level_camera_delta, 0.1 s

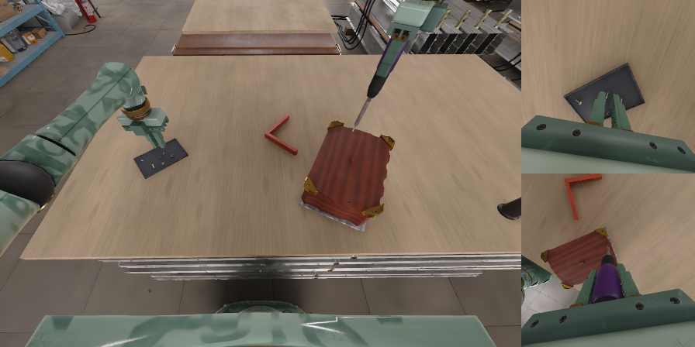R 278 238 447, 1 100 -1, 57 0 82, 34. L -323 479 438, 0 100 0, 100 0 -3, 12. Base. Head 0 56. Camera 526, 0 83 56, 100 0 0

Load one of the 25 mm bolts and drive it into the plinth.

R500500501500500500490 L500500500 B500500500 E501500
